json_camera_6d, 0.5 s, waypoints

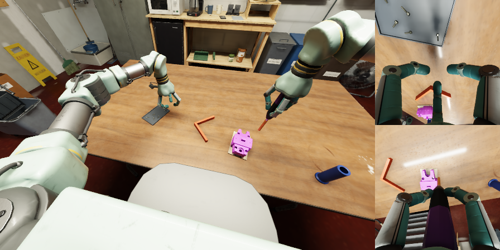R 328 -58 478, -1 62 79, 55 66 -51, 26, tips 0 -18 146, 20 12 147, -19 11 146. L -92 -115 718, 17 65 74, -10 -73 67, 36, tips 0 28 133, 22 -12 133, -21 -13 133. Base. Camera 559, 0 -63 -78
{"right": {"position": [0.328, -0.058, 0.478], "rotation": [0.836, -0.426, 0.346, 0.549, 0.662, -0.511], "gripper": 0.026, "thumb": [0.000, -0.018, 0.146], "index": [0.020, 0.012, 0.147], "middle": [-0.019, 0.011, 0.146]}, "left": {"position": [-0.092, -0.115, 0.718], "rotation": [-0.980, 0.189, 0.063, -0.099, -0.735, 0.671], "gripper": 0.036, "thumb": [0.000, 0.028, 0.133], "index": [0.022, -0.012, 0.133], "middle": [-0.021, -0.013, 0.133]}, "base": [0.000, 0.000, 0.000]}

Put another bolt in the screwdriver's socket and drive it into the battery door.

{"right": {"position": [0.328, -0.059, 0.477], "rotation": [0.836, -0.425, 0.347, 0.549, 0.662, -0.511], "gripper": 0.011, "thumb": [0.002, 0.004, 0.133], "index": [-0.019, -0.006, 0.118], "middle": [0.016, -0.004, 0.122]}, "left": {"position": [-0.131, -0.103, 0.763], "rotation": [-0.965, 0.250, -0.081, -0.241, -0.718, 0.652], "gripper": 0.019, "thumb": [0.000, 0.020, 0.133], "index": [0.014, -0.008, 0.133], "middle": [-0.014, -0.008, 0.132]}, "base": [0.000, 0.000, 0.000]}
